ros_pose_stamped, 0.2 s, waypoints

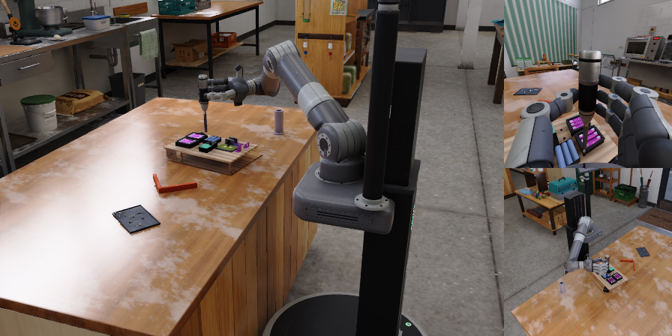R 662 -341 238, 67 74 0, 74 -67 0, 28, tips 0 -27 176, 30 24 177, 0 24 178, -30 24 178. Base. Camera -206 1396 751, 34 -86 -39, -93 -36 -2
pose: {position: {x: 0.6620, y: -0.3410, z: 0.2384}, orientation: {x: -0.646, y: -0.289, z: -0.645, w: 0.288}}
gripper: {position: 0.0277}
thumb: {thumb_x: 0.0000, thumb_y: -0.0267, thumb_z: 0.1758}
index: {index_x: 0.0303, index_y: 0.0242, index_z: 0.1771}
middle: {middle_x: 0.0000, middle_y: 0.0243, middle_z: 0.1781}
ring: {ring_x: -0.0303, ring_y: 0.0243, ring_z: 0.1775}
base: {forward: 0.0000, left: 0.0000, turn_left: 0.000}

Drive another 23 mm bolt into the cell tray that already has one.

pose: {position: {x: 0.6615, y: -0.3407, z: 0.2390}, orientation: {x: -0.646, y: -0.289, z: -0.645, w: 0.288}}
gripper: {position: 0.0126}
thumb: {thumb_x: 0.0000, thumb_y: -0.0011, thumb_z: 0.1659}
index: {index_x: 0.0303, index_y: 0.0096, index_z: 0.1716}
middle: {middle_x: 0.0000, middle_y: 0.0111, middle_z: 0.1739}
ring: {ring_x: -0.0303, ring_y: 0.0100, ring_z: 0.1732}
base: {forward: 0.0001, left: 0.0000, turn_left: 0.000}
